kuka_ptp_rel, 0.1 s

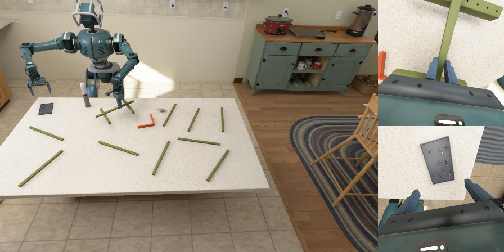R joints 94 58 -99 89 92 -84 16, 500 -345 132, 0 0 -100, 26 -97 0, 110. L joints 88 29 -99 51 95 -78 -39, 626 267 97, 6 -2 -100, -87 -50 -4, 17. Torso joints 345. Base. Camera 2133 647 1150, -76 9 -64, 7 100 5

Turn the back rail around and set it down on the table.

R: PTP_REL {A1 -0.58, A2 -0.04, A3 -0.18, A4 -0.05, A5 -0.29, A6 0.67, A7 0.01}
L: PTP_REL {A1 0.33, A2 0.08, A3 -1.93, A4 0.24, A5 1.25, A6 0.43, A7 -6.12}
L: GRIP(0.0)
SET_torso({t1 5.5})
